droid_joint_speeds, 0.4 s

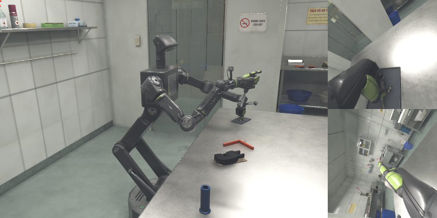R joints 49 12 -24 101 42 -44 109, 601 11 453, 21 94 27, 96 -15 -23, 0, tips 65 95 80, 22 54 83, 5 52 82, -12 49 80, -30 55 81. L joints 54 44 -64 62 32 -94 115, 525 484 -1, 0 3 -100, 12 -99 -3, 3, tips 17 -34 106, 18 -60 108, 7 -43 74, -10 -40 66, -21 -39 60. Torso joints 396. Base. Camera 695 -1679 749, -35 89 -30, 93 36 -2

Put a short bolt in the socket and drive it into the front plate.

[0.00, 0.00, 0.00, 0.00, 0.00, 0.00, 0.00, 1.00, 0.000, 0.000, 0.000, 0.000, 0.000, 0.000, 0.000, 0.000, 0.000, 0.000, 0.000, 0.000, 0.000, 0.000, 0.000, 0.00, 0.00, 0.00, 0.00, 0.00, 0.00, 0.00, 1.00, 0.003, -0.017, -0.011, 0.004, 0.016, -0.009, 0.000, 0.001, -0.006, 0.000, 0.000, -0.005, 0.000, 0.000, -0.005, 0.000, 0.000, 0.000, 0.000]
